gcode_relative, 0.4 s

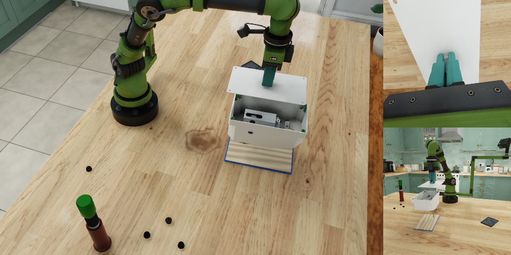R 447 -17 282, -1 0 -100, -10 100 0, 7. Camera 497 -789 904, -22 63 -74, 94 34 0

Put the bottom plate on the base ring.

G91 G1 X19.1 Y-24.8 Z-39.9 A0.0 B0.0 C0.0 S0.4
